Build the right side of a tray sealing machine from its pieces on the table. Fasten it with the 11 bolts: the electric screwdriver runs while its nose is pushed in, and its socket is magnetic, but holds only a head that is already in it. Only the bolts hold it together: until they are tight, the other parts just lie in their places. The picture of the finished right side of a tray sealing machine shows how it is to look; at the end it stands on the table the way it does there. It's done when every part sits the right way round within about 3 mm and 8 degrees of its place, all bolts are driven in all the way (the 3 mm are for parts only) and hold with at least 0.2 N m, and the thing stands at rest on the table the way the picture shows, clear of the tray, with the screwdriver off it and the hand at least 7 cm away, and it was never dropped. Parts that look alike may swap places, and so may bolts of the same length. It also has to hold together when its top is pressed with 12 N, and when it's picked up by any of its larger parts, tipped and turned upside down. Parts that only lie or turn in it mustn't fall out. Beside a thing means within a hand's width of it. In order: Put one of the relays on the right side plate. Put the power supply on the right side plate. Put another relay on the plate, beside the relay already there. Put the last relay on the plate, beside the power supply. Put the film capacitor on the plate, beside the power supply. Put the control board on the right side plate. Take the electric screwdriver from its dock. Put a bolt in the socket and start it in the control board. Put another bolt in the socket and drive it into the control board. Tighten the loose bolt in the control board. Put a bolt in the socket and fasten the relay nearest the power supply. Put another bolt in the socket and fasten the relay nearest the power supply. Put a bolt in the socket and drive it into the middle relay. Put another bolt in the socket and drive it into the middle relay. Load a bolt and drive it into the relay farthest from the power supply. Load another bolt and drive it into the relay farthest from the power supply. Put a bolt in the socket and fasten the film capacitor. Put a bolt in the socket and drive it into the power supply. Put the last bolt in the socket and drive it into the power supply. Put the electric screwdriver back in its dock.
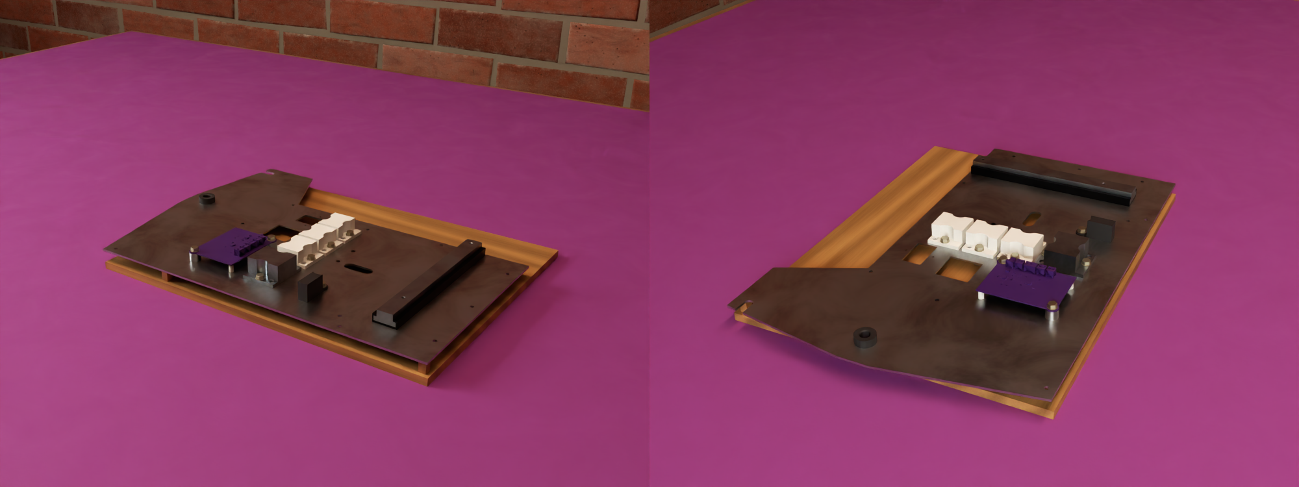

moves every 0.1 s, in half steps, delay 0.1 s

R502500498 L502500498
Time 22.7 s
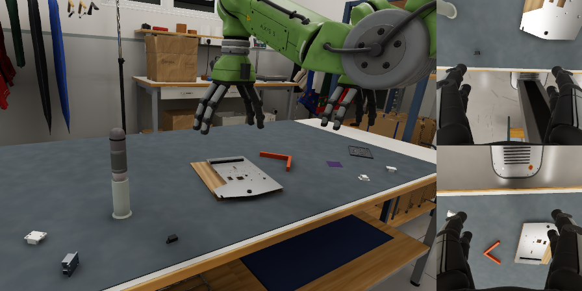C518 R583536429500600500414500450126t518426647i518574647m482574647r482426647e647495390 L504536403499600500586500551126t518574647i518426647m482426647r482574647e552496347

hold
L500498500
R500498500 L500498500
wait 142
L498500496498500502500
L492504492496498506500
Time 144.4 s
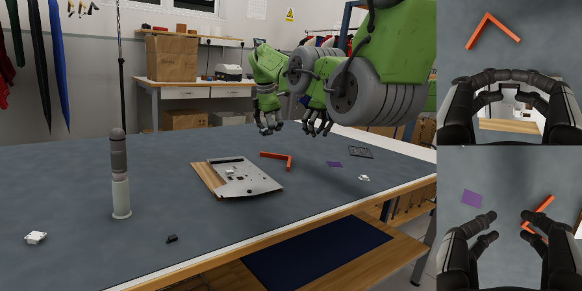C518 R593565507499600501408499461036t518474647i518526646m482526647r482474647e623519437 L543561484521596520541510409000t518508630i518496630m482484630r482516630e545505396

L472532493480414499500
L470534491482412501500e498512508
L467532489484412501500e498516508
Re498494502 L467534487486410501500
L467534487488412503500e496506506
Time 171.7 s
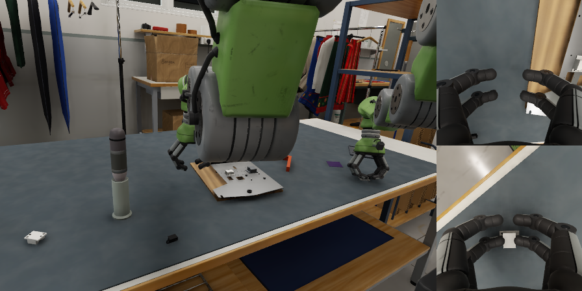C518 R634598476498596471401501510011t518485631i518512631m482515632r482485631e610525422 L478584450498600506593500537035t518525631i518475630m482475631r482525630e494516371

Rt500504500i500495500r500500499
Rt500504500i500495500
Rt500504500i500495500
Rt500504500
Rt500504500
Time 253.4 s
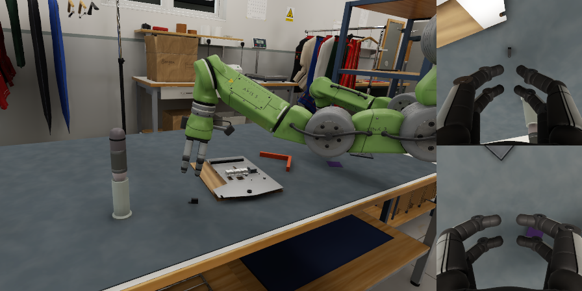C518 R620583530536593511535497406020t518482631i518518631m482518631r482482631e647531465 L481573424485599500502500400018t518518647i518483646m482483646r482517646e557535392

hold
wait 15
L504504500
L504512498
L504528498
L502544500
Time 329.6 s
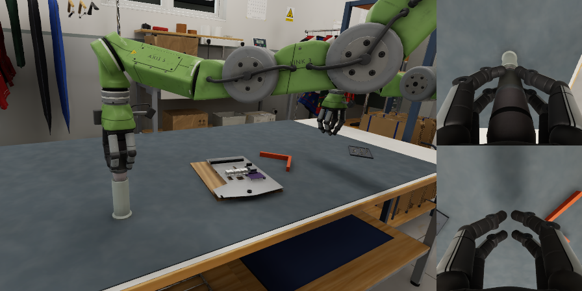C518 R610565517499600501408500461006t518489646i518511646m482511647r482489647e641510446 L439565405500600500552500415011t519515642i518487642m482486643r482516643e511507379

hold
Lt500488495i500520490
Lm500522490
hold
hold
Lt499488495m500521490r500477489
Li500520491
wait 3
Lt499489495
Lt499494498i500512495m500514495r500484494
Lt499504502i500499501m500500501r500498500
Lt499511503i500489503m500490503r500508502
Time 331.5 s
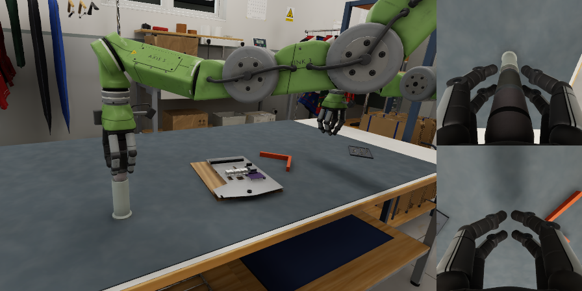C518 R610565517499600501408500461006t518489646i518511646m482511647r482489647e641510446 L439565405500600500552500415036t518526647i518474647m482474647r482526646e512507379

L502498498
Li500501500
hold
Lt500497500i500503500m500503500r500498500
Lt500494500i500505500m500505500r500495500
Li500505500m500505500
Li500504500m500504500r500495500
Lt500495498i500507498m500507498r500494498
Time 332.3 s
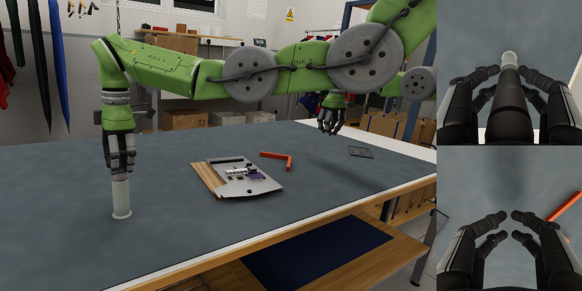C518 R610565517499600501408500461006t518489646i518511646m482511647r482489647e641510446 L439565405500600500552500415025t518520647i518479647m482479647r482522646e511507379

Lt500488496i500517494m500517494r500484495
Lt500481492i500526488m500526488r500475489
Li500522490m500522490
Lt500487494i500518492m500518492r500483492
Lt500491496i500513495m500513495r500487495
Lt500489496i500515494m500515494r500485494
Lt500482492i500525488m500525488r500476488
Lt499481491i500526487m500526487r500474487
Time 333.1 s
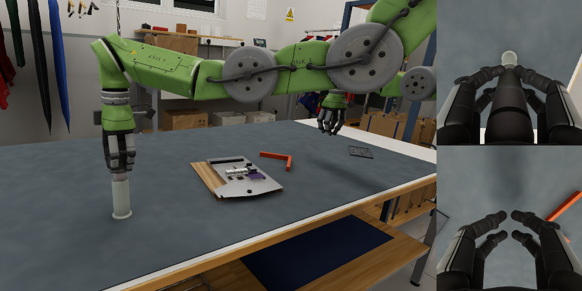C518 R610565517499600501408500461006t518489646i518511646m482511647r482489647e641510446 L439566405500600500552500415012t519514645i518486645m482486645r482515645e511507379

Li500526486m500526486
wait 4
R502498498 L502494498
R502488498 L502486498
R502474500e498474504 L502472500e498472502
R504460500e498456504 L502452500t499483491e498454502
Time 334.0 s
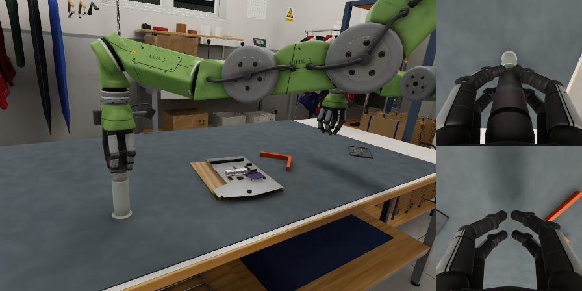C518 R610564517500600501408500461006t518489646i518511646m482511647r482489647e641510446 L439565405500600500552500415009t520512645i518487645m482486645r482515645e511506379

R504448500e498446502 L502438500e498444502
R506444496e498442502 L506436498e498438502
R504436498e498436502 L504432500e498434502
R502436500e498436504 L502432500e496434502
R502440500e498440504 L502436500e498436502
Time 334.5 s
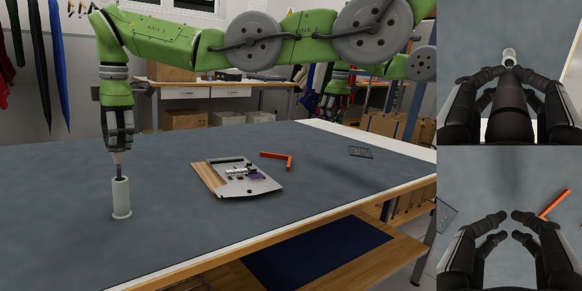C518 R610550516499600501408500461006t518489646i518511646m482511647r482489647e641495445 L439550405500600500552500415008t520512645i518487645m482486645r482515645e511492379

R502448500e498448504 L504444498e498444502
R504458498 L504454500e498456502
R504472498 L504468500
R504488498 L504482500
hold
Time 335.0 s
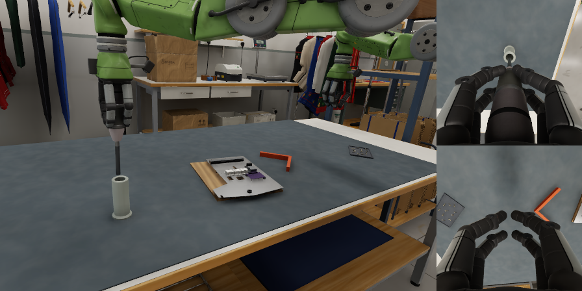C518 R610538516499600501408500461006t518489646i518511646m482511647r482489647e641483446 L438538405500600500552500415008t520511645i518487645m482486645r482515645e511479379

hold
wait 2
L504494498
hold
R504498500
hold
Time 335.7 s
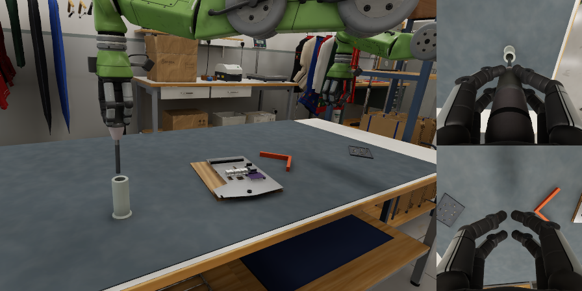C518 R610537517499600501408500461006t518489646i518511646m482511647r482489647e641483446 L438538405500600500552500415008t520511645i518487645m482486645r482515645e511479379

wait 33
Rt500497501i500503501m500502501r500498501
Rt500484505i500516505m500516504r500484504
Rt500466506i500538506m500538505r500461505
Rt500450501i500553500m500553500r500447500
Rt500454495i500546495m500546495r500454495
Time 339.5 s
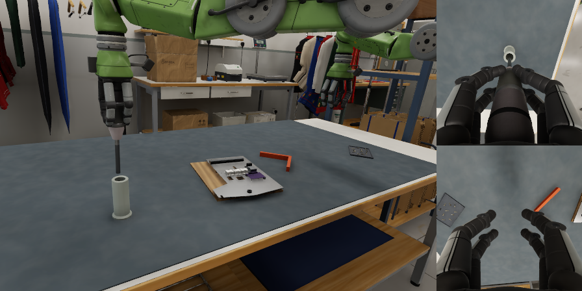C518 R610537517499600501408500461058t518463652i518537653m482537652r482463652e641483446 L438537405500600500552500415008t520511645i518487645m482486645r482515645e511479379

hold
Rt500488496
hold
hold
Rt500501500m500501500r500499500
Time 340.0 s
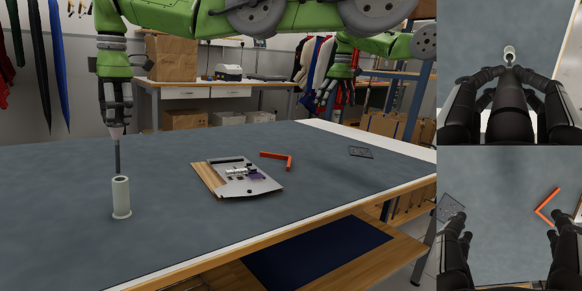C518 R610537517499600501408500461126t518425646i518573647m482573647r482427647e641483446 L438537405500600500552500415008t520511645i518487645m482486645r482515645e511479379

Rt500501500
Rt500504500i500498500m500497500r500503500
R502500498500498500500t500509500i500492500m500491500r500509500 L510494504500506500500
R500500500500496500500t500512500i500488500m500488500r500512500 L519492511500512500500
R500500500500492502500t500511500i500489500m500489500r500511500 L533486525500522500500
R498500500500490502500t500507500i500490500m500489500r500511500 L550478540500534500500
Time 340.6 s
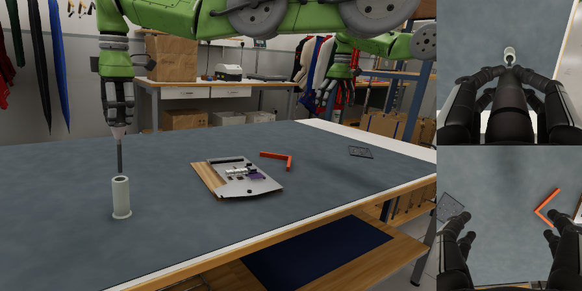C518 R610537517500600501409500459114t518435647i518565647m482565647r482435647e641483446 L440537406500600500548500412008t520511645i518487645m482486645r482515645e512480380

R496502502502486502500t500505500i500489500m500489500r500511500 L566474553500544500500
R494502504502480504500t500505500i500489500m500488500r500511500 L577470561500550500500
R490504502502474504500t500506500i500489500m500488499r500511499 L577470565500554500500
R486502503502472504500t500507500i500489495m500488494r500512494 L575472565500556498500
R484502503504468506500t500508500i500489491m500488488r500512489 L575474565500556498500
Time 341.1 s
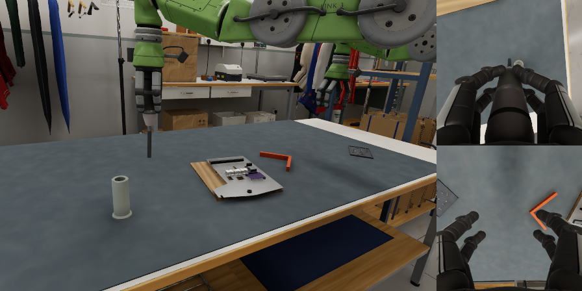C518 R607538518497600502418498442083t518447647i518547647m482545646r482454646e640485447 L458531423499600500504500400008t520511645i518487645m482486645r482515645e526482385

R482502505504464506500t500509498i500488485m500488486r500512486 L577472565500556498500
R484504505504462504500t500509494i500489488m500490490r500511490 L577470563500554498500
R484502505504464504500t500509491i500490493m500490495r500510495 L577470565500554498500e527498529
R484502503504466506500t500509488i500490498m500491499r500510498 L577470563500556498500
R486502503504468504500t500511490i500489500m500488500r500511500 L575472561500554500500e529482527
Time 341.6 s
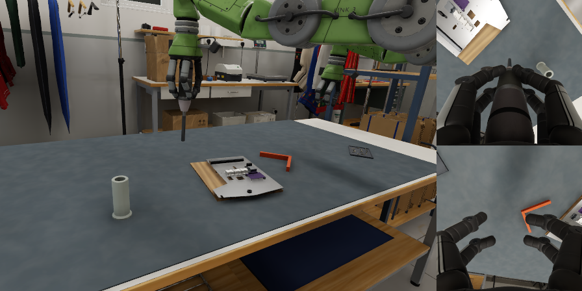C518 R602539519493600503439498420052t518461641i518529631m482528631r482472631e639487448 L476525439500600500459500409008t520511645i518487645m482486645r482515645e533482391

R488500503506474504500t500509494i500488500m500488500r500513500 L568474553500548500500
R490502500504478504500t500508498i500488500m500489500r500511500 L560478543500542498500e521476521
R492502498504482502500t500507499i500494499m500494499r500506499 L543484530500530498500
R494498500504486502500t500510499i500495499m500496499r500503499 L527488519500518498500
R496502498502492502500t500512500i500498500 L512494507500510500500
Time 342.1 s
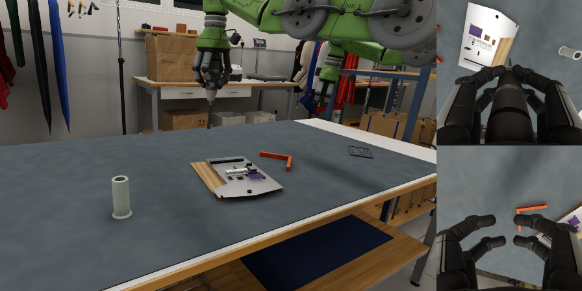C518 R598540520489599505461500408022t518476631i518513631m482513631r482488631e638488448 L492519453500600499425500433008t520511644i518487645m482486645r482515645e540478396

R498498498502494502500t500500499i500498499m500498499r500502499
R500498498t500501499i500494498m500495498r500506498
R502498498500500500500t500503498i500491496m500492496r500509496
Rt500507497i500490495m500491495r500509495
Rt500506497i500494496
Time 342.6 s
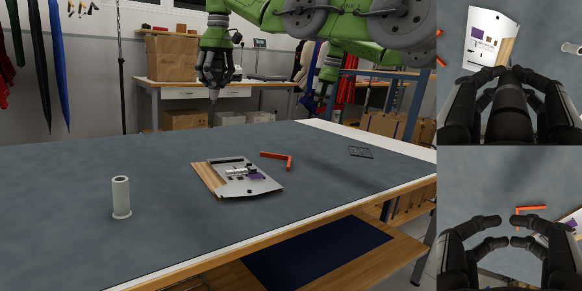C518 R597540520488599505465500406007t518484630i518507629m482507628r482493629e638488448 L493519454500600499422499437008t520511644i518487645m482486645r482515645e541478396

Rt500503502i500507503m500505502r500495502
Rt500501503i500509505m500505503 B500499500
Rr500496502 B500494500
B500484500
B500473500
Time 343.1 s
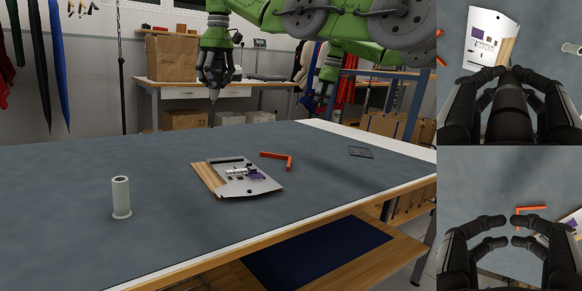C518 R597540521488599505465501406005t518489630i518510630m482510630r482490630e639488449 L493519454500600499422500437008t520511644i518487645m482486645r482515645e541478397

B501464500
B501456500
B501449500
B501444500
B501441500
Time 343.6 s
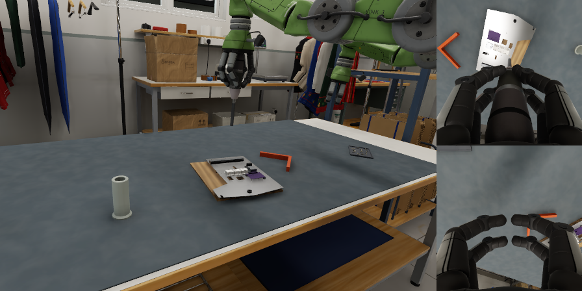C518 R616540532488599505465500406006t518489630i518511631m482511631r482490630e657488460 L512519465500600499422500437008t520511644i518487645m482486645r482515645e559478408

B501439500
B501440500
B501442500
B501446500
B500451500
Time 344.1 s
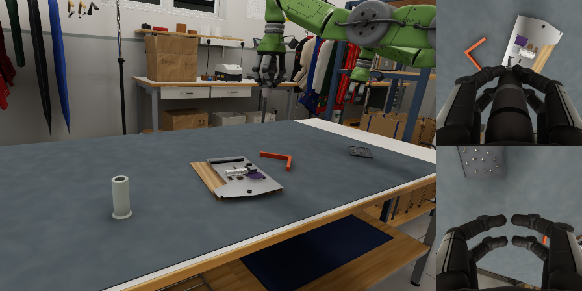C518 R646540550488599505465500406006t518489630i518511631m482511631r482490630e689488480 L542519484500600499423499437008t520511644i518487645m482486645r482515645e592478428

B500457500
B501466500
B501475500
B500486500
hold
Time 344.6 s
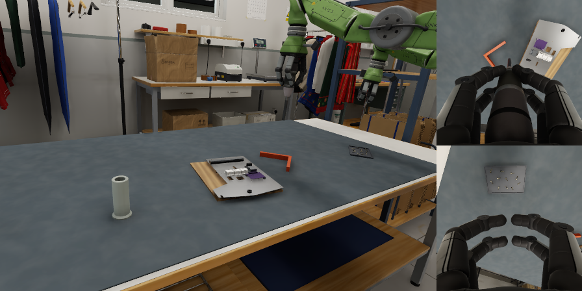C518 R662540560487599505465500406006t518489630i518511631m482511631r482490630e702488488 L558519494500600499423499437008t520511644i518487645m482486645r482515645e605478436

hold
hold
hold
hold
L508494502500500500500
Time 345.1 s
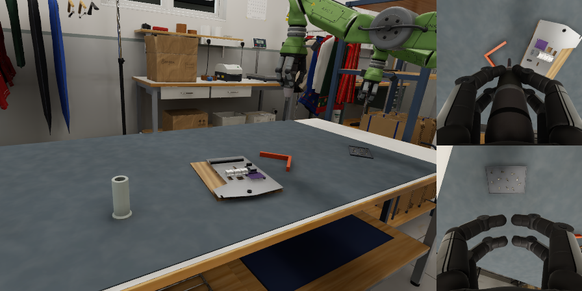C518 R662540560488599505465501406006t518489630i518511631m482511631r482490630e703488488 L558519493500600499423500437008t520511644i518487645m482486645r482515645e606478436

hold
hold
hold
hold
hold
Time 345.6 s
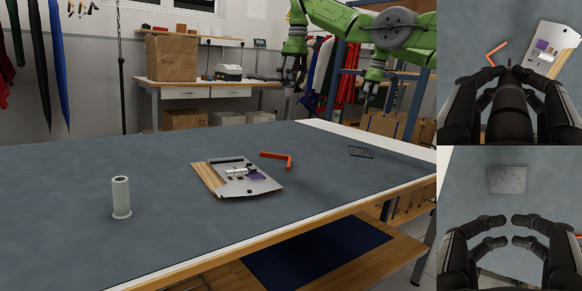C518 R662540560488599505465500406006t518489630i518511631m482511631r482490630e703488488 L559519494500600499423500437008t520511644i518487645m482486645r482515645e606478436

R502502498 L502500498
R504514498e498514504 L504510498
R504528498e498530504 L504524498
R502542498e498544504 L502538498e498544504
R500550500e498552504 L500548500
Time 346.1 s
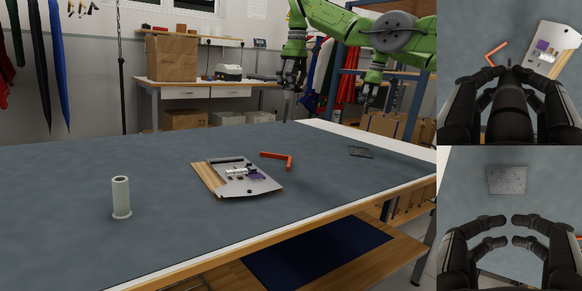C518 R663544560488599505465500406006t518489630i518511631m482511631r482490630e703492488 L559522494500600499423500437008t520511644i518487645m482486645r482515645e606481436

R500556498e498558504 L502554498e498558504
R502560498e498562502 L502558498e498562502
R502558498e498560502 L502556498e498560502
R502552498e498554504 L502550498
R502542498e498546504 L504542498
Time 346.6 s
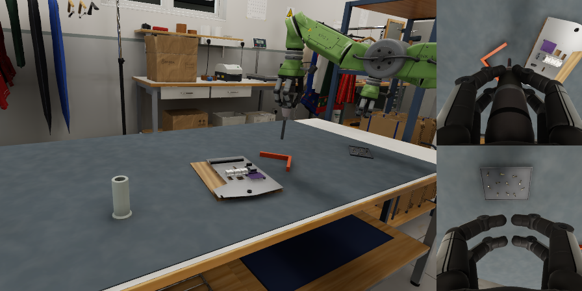C518 R662560560488599505465500406006t518489630i518511631m482511631r482490630e703508488 L558538494500600499423500437008t520511644i518487645m482486645r482515645e606497436

R502530498 L502528498
R502516498e498518504 L502514498
hold
hold
L502494498
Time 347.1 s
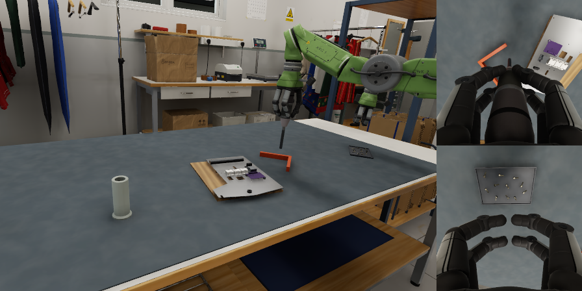C518 R662567560488599505465500406006t518489630i518511631m482511631r482490630e703515488 L559546494500600499423500437008t520511644i518487645m482486645r482515645e606505436

hold
hold
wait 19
R502502500
R502510504500504500500
R502520510498510498500
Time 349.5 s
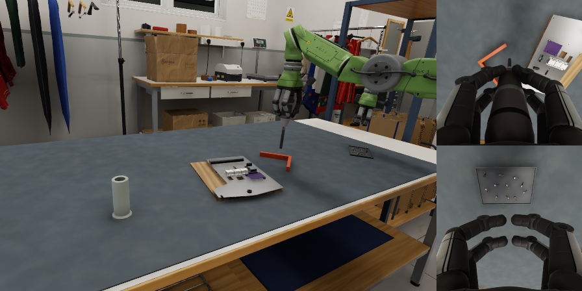C518 R662568561488599505465500406006t518489630i518511631m482511631r482490630e703515488 L559546494500600499423500437008t520511644i518487645m482486645r482515645e606505436

R503538516498516496500
R503554524498520496500
R503570530498526496500
R503574532498528494500
R503566528500526494500
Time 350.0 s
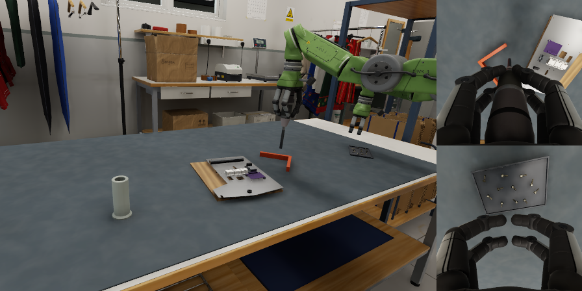C518 R663582567493600503448499415006t518489630i518511631m482511631r482490630e701516494 L559546494500600499423500437008t520511644i518487645m482486645r482515645e606505436

R503550520502522496500
R503534512502514498500
R502518506502508500500
R502506500
hold
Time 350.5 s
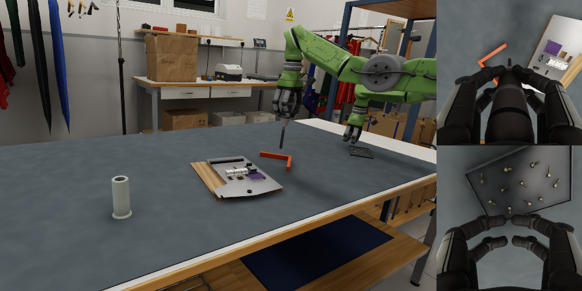C518 R663593572496600503436500423006t518489630i518511631m482511631r482490630e698515501 L559546494500600499423500437008t520511644i518487645m482486645r482515645e606505436

hold
R502498498500500500500
hold
hold
hold
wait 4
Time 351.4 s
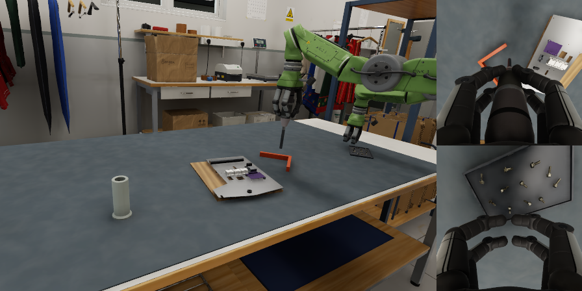C518 R663593572496600504436500423006t518489630i518511631m482511631r482490630e698515501 L559546494500600499423500437008t520511644i518487645m482486645r482515645e606505436

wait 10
R500502498
R500506498
R500512498
R500520498
R502524496500498500500
R502520496
